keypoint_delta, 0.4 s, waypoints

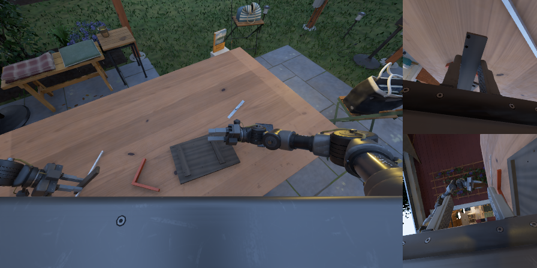R 42 605 343, -100 0 -1, 0 100 0, 60. L -495 644 134, 59 81 0, -30 22 93, 29. Base. Head 0 60. Camera 746, 0 87 50, 100 0 0

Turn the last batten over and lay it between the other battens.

R500500500500501500500501500 L626515546552459482553440520 B500500500 E501500
